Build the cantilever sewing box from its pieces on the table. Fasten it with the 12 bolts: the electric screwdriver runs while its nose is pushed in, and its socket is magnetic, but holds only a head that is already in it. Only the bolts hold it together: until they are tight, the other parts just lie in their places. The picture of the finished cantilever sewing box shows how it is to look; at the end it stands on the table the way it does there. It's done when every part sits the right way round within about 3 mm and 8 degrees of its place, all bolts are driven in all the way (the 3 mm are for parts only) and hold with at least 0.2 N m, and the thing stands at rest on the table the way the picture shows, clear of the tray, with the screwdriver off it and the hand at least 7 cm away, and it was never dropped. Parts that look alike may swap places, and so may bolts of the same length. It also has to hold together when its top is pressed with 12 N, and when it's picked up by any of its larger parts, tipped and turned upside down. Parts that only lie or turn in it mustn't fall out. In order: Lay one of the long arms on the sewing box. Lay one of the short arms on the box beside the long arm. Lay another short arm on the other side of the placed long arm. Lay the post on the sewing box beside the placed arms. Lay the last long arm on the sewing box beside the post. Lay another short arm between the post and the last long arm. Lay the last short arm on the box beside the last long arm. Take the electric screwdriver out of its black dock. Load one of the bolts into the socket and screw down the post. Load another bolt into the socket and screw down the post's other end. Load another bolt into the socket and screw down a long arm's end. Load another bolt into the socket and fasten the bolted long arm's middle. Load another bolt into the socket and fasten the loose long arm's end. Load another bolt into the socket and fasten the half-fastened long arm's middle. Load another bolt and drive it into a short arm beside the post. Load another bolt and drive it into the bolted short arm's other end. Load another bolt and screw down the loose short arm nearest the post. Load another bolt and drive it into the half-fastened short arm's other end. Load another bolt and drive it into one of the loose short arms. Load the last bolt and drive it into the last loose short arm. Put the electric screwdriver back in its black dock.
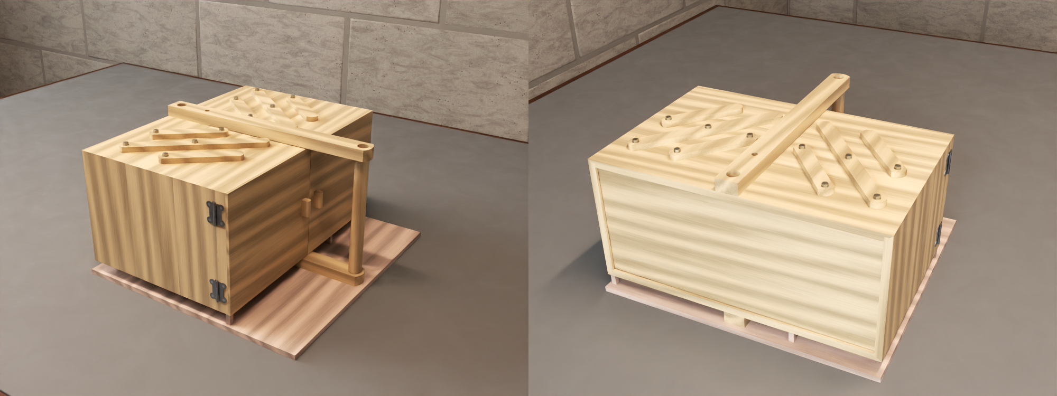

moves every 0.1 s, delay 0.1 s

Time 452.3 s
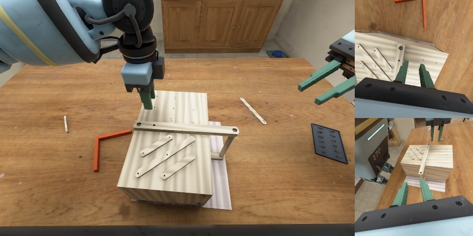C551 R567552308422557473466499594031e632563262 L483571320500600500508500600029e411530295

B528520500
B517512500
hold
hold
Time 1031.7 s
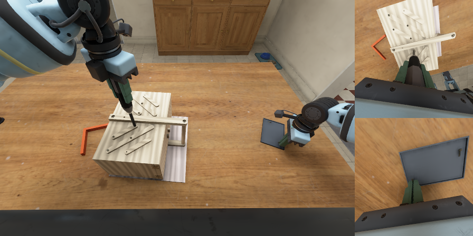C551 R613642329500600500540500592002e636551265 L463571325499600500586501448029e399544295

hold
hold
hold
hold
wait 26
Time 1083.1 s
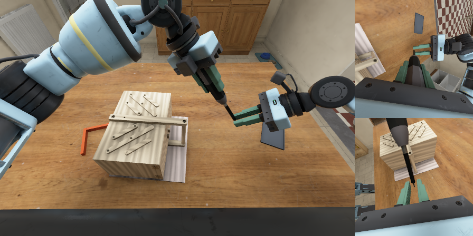C551 R546593323425565513519502598018e639547259 L525565326559580488567443452029e428548304

R501498500 L496494501
R504496500 L494490502
R507494500 L491488502
R510492499 L489486501
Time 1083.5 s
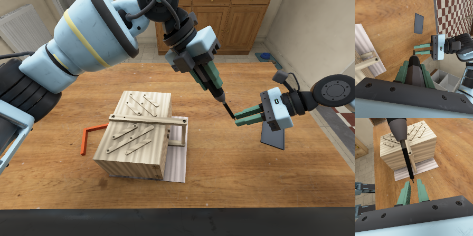C551 R547592323425565513519502598018e639547258 L523562327559580488567443452029e427547304

R513489498499500499500 L486486499501500501500
R518487499499500496500 L479489495501500504500
R522485500499500494500 L471492490501500508500
R528484502498500490500 L462495485502500511500
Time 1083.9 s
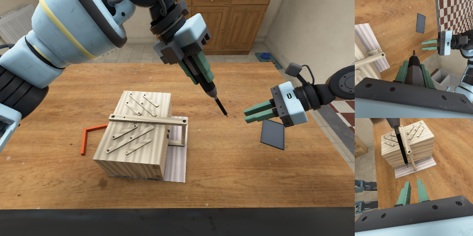C551 R554587322427568513519502598018e641545255 L515557326555583489569447452029e422544303

R533482503497500486500 L456497480503500513500
R534480503497500484500 L454499478503500514500
R532481503497500485500 L454499478503500515500
R525486503498500488500 L454499478503500516500
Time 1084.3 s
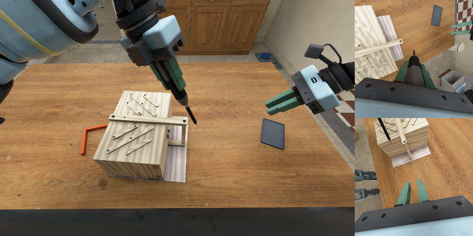C551 R568579323442581510520502598018e642541253 L497556317538592493578464450029e411539300

R517491502499499492500 L453498478503501516500
R509496501499500495500 L453496478503501515500e473477484
L453496478503500515500e470469480
R500500500500500500500e500499500 L456499478503500514500e471468477
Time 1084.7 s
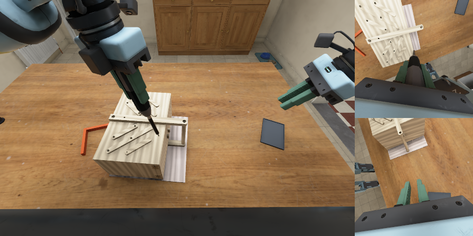C551 R574575324451587509520501598018e641539254 L477555308516599497584485448029e400532295

R500501499 L461504480502500512500e476476478
L473504486502500508500
L483516492500500506500
L493513498
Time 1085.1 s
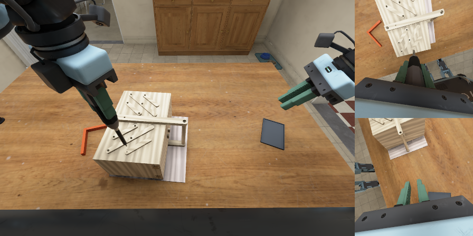C551 R574575324451587508519502598018e641539255 L463557301502600500585499448029e390522286

L498509500e497501498
L500504500
hold
hold
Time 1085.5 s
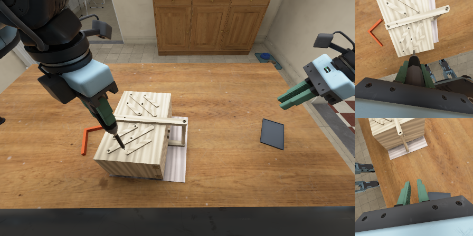C551 R574576325451587508519501598018e641539255 L461562300499600501585501447029e388524286

L500499500
R500499500
hold
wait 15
L500501500
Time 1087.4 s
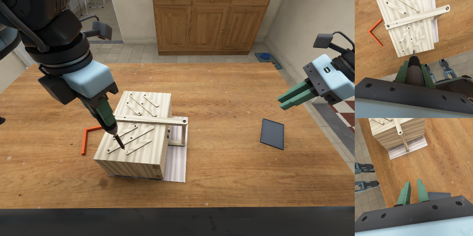C551 R574576325451587508519502598018e641539255 L461562300499600501585501447029e388524286

L501507501
L501511502
L501510502
L500507501
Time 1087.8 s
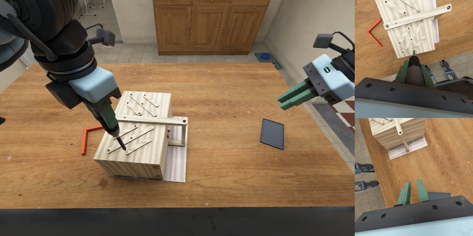C551 R574576325451587508519502598018e641539255 L461566301499600500585501447029e388525286

hold
L500500500
hold
hold
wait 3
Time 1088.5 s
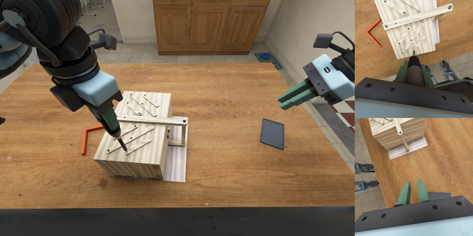C551 R574576325451587508519502598018e641539255 L461567301499600501585501447029e388526286

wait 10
L500500500
L500501500
L500503500
L500505500
L500504500
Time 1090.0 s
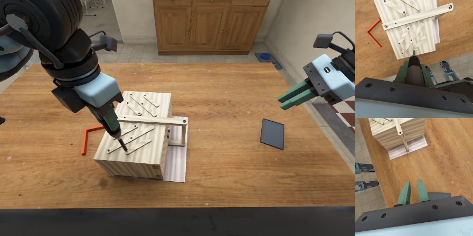C551 R574576325451587508519502598018e641539255 L461568301499600501585501447029e388527286

L500502500
L500502500
L500502500
L500502500
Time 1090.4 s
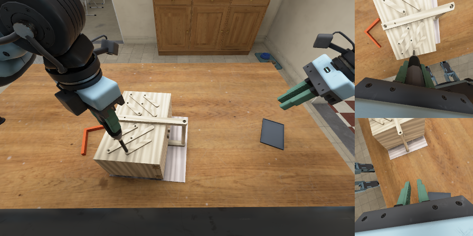C551 R574576325451587508519501598018e641539255 L461570301499600500585501447029e388528286

hold
hold
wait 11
Le507537511
hold
